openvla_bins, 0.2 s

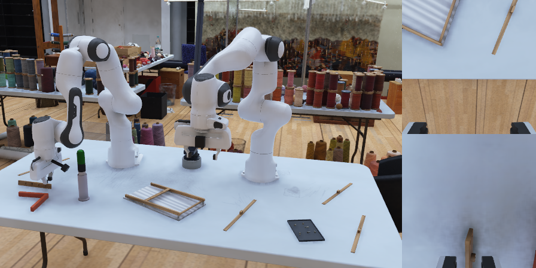R -690 205 1873, -2 96 30, -22 28 -93, 24. L 4 75 1480, -2 95 30, 98 8 -19, 80. Camera 808, 2 -95 -30

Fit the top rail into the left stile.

127 134 130 128 128 128 76 128 128 128 128 128 128 255
